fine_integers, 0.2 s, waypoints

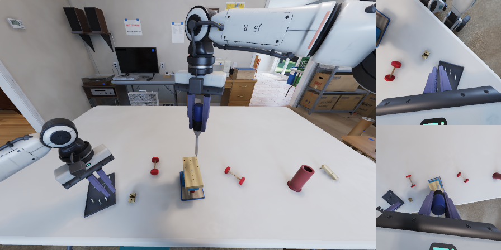R 505 -33 270, 0 0 -100, -35 -94 0, 30. L 409 282 56, 0 -13 -99, -76 64 -8, 9. Base. Camera 159 0 496, 84 0 -54, 0 -100 0
50482,-3252,26953,30903,-5572,-32,3023,40939,28186,5585,12955,-27934,1812,910,0,0,0

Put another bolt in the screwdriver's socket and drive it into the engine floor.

50701,-3297,26400,30901,-5571,34,0,41506,31090,4643,12236,-28808,328,955,-13,-1,2
